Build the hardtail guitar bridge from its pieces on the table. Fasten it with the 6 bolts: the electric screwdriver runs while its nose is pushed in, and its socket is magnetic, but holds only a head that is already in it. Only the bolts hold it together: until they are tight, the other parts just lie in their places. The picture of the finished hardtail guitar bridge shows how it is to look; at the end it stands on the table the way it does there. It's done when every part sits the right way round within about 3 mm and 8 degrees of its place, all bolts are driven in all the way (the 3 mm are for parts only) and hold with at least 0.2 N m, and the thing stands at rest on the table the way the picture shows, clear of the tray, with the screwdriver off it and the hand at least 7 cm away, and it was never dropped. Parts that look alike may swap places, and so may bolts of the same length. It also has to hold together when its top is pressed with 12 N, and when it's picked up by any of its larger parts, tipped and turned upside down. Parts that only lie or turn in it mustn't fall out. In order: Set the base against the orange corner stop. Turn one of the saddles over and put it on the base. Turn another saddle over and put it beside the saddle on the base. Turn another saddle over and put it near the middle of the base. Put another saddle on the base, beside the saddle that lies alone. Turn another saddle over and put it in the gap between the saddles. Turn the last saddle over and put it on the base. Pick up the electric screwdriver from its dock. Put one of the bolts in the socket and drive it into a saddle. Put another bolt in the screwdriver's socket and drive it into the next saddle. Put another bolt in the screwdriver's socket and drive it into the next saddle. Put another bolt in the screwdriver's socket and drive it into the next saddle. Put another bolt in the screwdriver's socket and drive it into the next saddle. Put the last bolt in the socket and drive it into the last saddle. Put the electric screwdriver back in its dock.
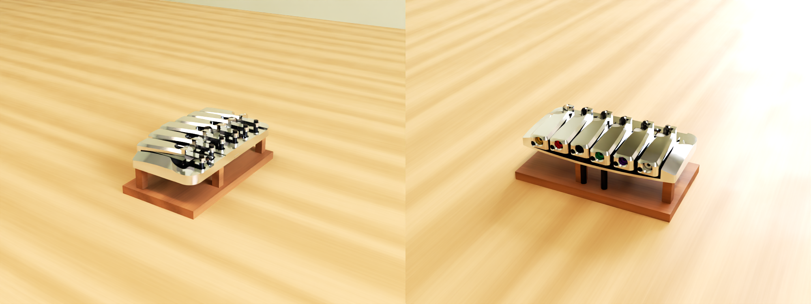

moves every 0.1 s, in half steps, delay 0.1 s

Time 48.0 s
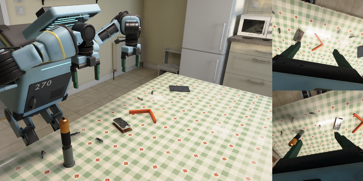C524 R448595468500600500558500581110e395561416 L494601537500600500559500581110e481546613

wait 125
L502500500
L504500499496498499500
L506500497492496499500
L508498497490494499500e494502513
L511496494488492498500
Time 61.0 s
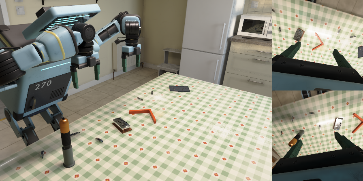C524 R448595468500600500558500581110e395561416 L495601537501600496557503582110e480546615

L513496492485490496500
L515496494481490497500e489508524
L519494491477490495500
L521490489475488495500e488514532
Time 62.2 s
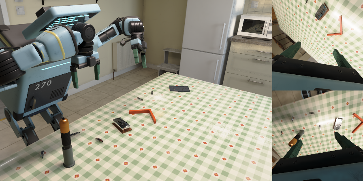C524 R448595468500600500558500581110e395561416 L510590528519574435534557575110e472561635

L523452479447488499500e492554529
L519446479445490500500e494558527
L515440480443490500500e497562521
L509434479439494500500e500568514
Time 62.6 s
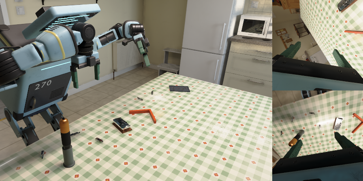C524 R448595468500600500558500581110e395561416 L514579524526542413529582549110e471573641

L505426481437496501500
L502422484437500499500
L500422488439502494500e513568492
Re500498500 L503430492443500484500
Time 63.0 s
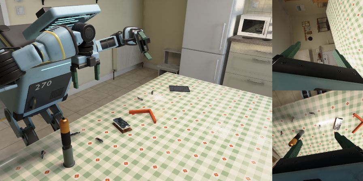C524 R448595468500600500558500581110e395562416 L515565520527502404530595510110e472587641

L505422493445498469500e523568475
L509448493464492459500
L513488490480490456500e520550473
L507490489487488453500
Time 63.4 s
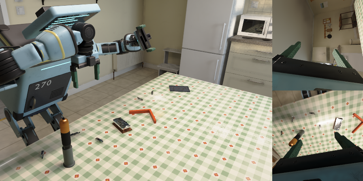C524 R448595468500600500558500581110e395561416 L516553519525467409555582485110e477598636

L498494484491488451500e517528475
L489496479493492449500e517516475
L480502475495494448500
L471506468494496446500
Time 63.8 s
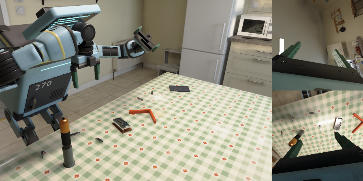C524 R448595468500600500558500581110e395561416 L515552515518455412579559486110e481604630

L463508465494498446500
L454514462496500446500
L444520459498502446500e519516465
L437526456498504444500
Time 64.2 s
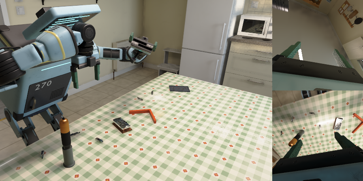C524 R448595468500600500558500581110e395561416 L504555506495449414597517485110e485607623

L435534455500508443500
L431540455502510441500
L427548456502510441500e519502461
L427558456502512443500
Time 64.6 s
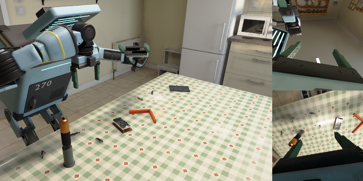C524 R448595468500600500558500581110e395561416 L490564496469457415594474479110e490608615

L427566458504514443500
L430570461506516441500
L435576467508516440500
L439582470508516442500e515490464
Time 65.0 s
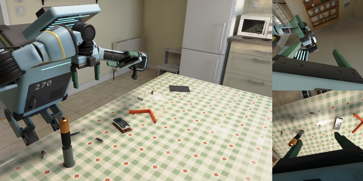C524 R448595468500600500558500581110e395561416 L477577488448476418575442469110e494606607

L448586475508518444500
L456590478510520444500
L463592483510520444500
L470592488511518446500
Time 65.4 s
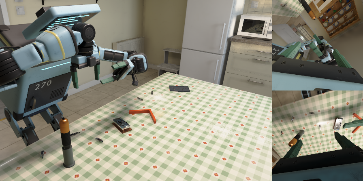C524 R448595468500600500558500581110e395560416 L466596483433507426540419456110e497604598

L477590493513520446500
L484588498515522447500
L490586503515522447500
L497582508517524449500
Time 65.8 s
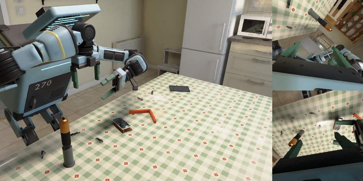C524 R448595468500600500558500581110e395560416 L461615481432541439499416445110e499599591

L504576514519524451500
L508570517521524451500e507464461
L515564520521524451500
L525556523524524452500e505460463
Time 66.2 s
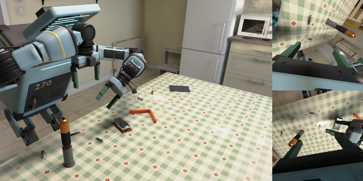C524 R448595468500600500558500581110e395560416 L463633485446575462455436438110e501593583

L532548526524520456500
L538538523522518458500
L539530521519516461500e498464472
L541522520517512463500
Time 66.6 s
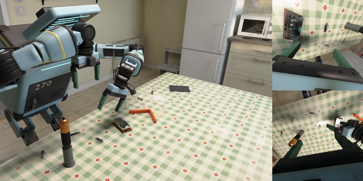C524 R448595468500600500558500581110e395560416 L471642490469593482430465438110e501585576

L541514518516510468500
L539512517516510471500
L536506513513508474500e497474480
L530502510509506479500
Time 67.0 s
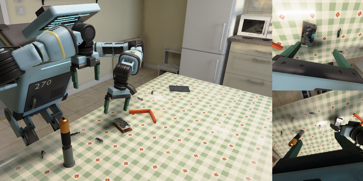C524 R448595468500600500558500581110e395561416 L478644493487599494421486440110e501580572

L523500509508504483500
L519496505506502487500
L513502504505502491500
L506500501
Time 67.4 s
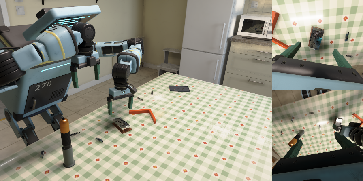C524 R448595468500600500558500581110e395561416 L483644495500600500419500442110e500577570

hold
hold
hold
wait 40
L500504500500500500470
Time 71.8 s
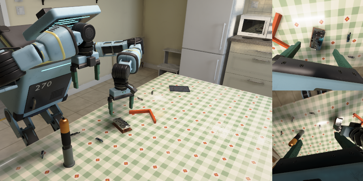C524 R448595468500600500558500581110e395561416 L484644495500600500418500442110e500577570

L502514500
L502530502
L502552502500500498500
L502570502
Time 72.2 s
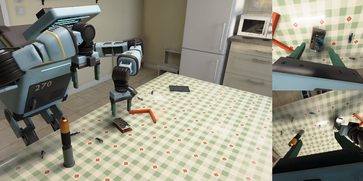C524 R448595468500600500558500581110e395561416 L484653496501600500419501442080e501581570

L500574502
L500564502
L500546502
L500528500
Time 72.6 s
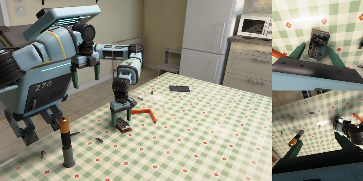C524 R448595468500600500558500581110e395561416 L484664496501600500418501442080e501588568

L500510500500500500500
L500502500
hold
L500500500500500500460
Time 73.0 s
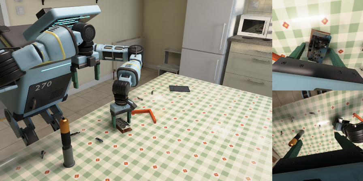C524 R448595468500600500558500581110e395561416 L484666496501600500418501442080e501589568

L500500500500500500460
L500500500500500500460
L500500500500500500460
L500500500500500500490
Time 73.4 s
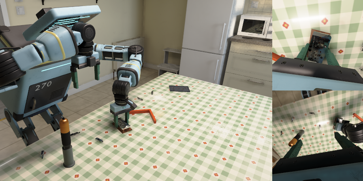C524 R448595468500600500558500581110e395561416 L484666496501600500418501442054e501589568

L500500500500500500490
L500500500500500500490
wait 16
L500496500
L500488500e500486498
L500474500
L500458500500494500500
L506452501500486500500
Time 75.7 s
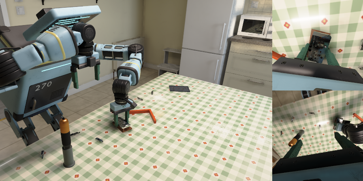C524 R448595468500600500558500581110e395561416 L484661496501600500419501441054e501585569

L514460502500476500500
L523476503500470500500
L527500502500466500500
L524520501500470500500
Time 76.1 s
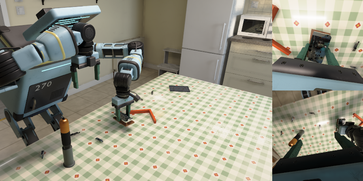C524 R448595468500600500558500581110e395561416 L488656496501600500434501425054e501584571

L514534500500482500500
L506536497500490500500
L502528498
L502516500
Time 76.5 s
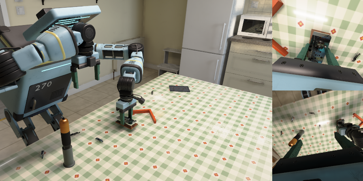C524 R448595468500600500558500581110e395561416 L490662496501600500441501419054e501588570

L500506500
hold
hold
hold
